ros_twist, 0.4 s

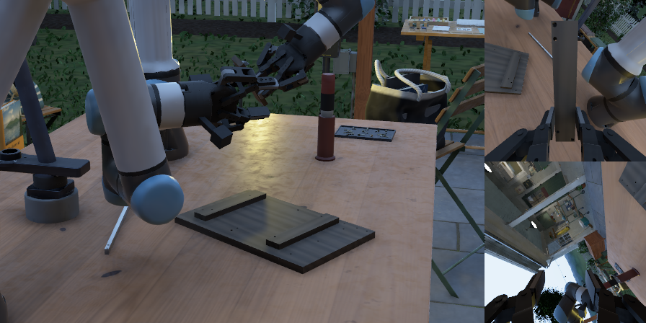R 406 11 1010, 82 57 -1, -30 41 -86, 60. L 338 328 964, -66 -43 -62, -74 53 42, 29. Camera 687 -1263 1324, -23 92 -31, 97 24 0

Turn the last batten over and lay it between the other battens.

right_twist: {linear: {x: 0.015, y: 0.012, z: 0.000}, angular: {x: 0.00, y: 0.00, z: 0.00}}
right_gripper: {position: 0.060}
left_twist: {linear: {x: 0.119, y: -0.190, z: 0.051}, angular: {x: 0.61, y: 1.06, z: 0.65}}
left_gripper: {position: 0.015}
